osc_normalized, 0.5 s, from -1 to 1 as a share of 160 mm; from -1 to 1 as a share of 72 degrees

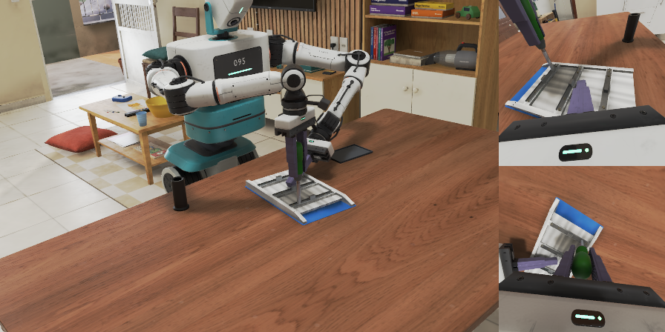R 557 -146 125, 1 0 -100, 21 -98 0, 35. L 449 -75 29, 19 -87 -46, -98 -21 -1, 0. Base. Camera 1553 -1097 722, -73 57 -39, 64 77 -7

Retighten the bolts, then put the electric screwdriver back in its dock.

[0.000, 0.000, 0.022, 0.000, 0.000, 0.000, 1.00, 0.000, 0.000, 0.000, 0.000, 0.000, 0.000, 1.00, 0.000, 0.000, 0.000]
